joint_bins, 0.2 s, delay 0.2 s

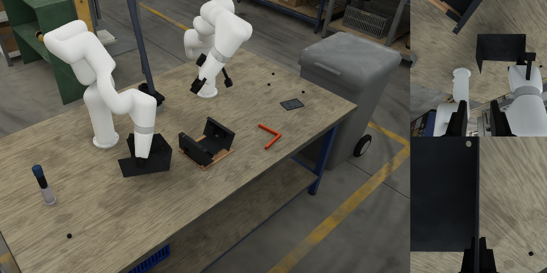R joints 36 -14 -33 143 -29 50 -25, 447 -361 158, 6 -25 -97, 74 -64 21, 1. L joints 47 31 -29 50 47 109 75, 467 -85 417, -36 -39 -85, 68 -74 5, 26. Camera 1377 -847 1172, -57 50 -65, 66 75 1

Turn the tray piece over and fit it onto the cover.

119 94 146 143 124 129 164 0 125 139 130 115 140 127 189 76
